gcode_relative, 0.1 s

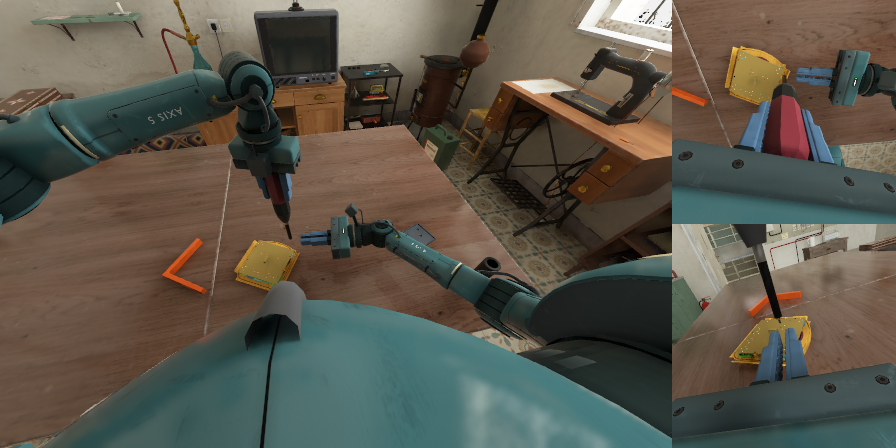R 471 -3 75, 17 98 -10, 99 -17 -1, 6. L 472 37 254, 0 0 -100, -34 -94 0, 33. Base. Camera 104 -15 579, 62 -12 -77, -20 -98 0

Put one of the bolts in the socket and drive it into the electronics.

T1 G91 G1 X3.5 Y20.0 Z-3.6 A-4.6 B0.7 C0.0 S7.8
T2 G91 G1 X0.0 Y21.3 Z-4.9 A0.0 B0.0 C0.0 S0.0
